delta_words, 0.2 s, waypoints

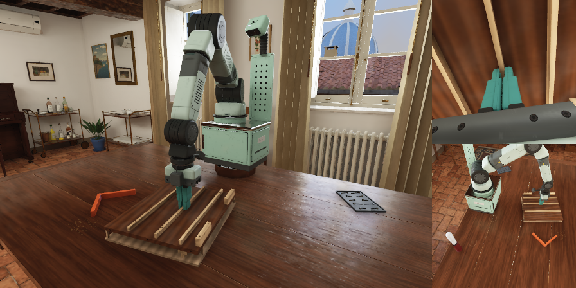R -98 348 640, 0 100 1, 93 0 -36, 5. Camera 406, 0 24 97, 100 1 0

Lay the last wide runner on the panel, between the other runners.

R ccw 1 open 18
